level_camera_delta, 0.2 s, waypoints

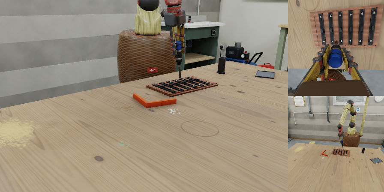R 165 221 1354, 16 98 10, -79 18 -58, 31. Base. Camera 389, 0 32 95, 100 -2 0

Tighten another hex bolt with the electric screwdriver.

R506498496488500516469 B500500500
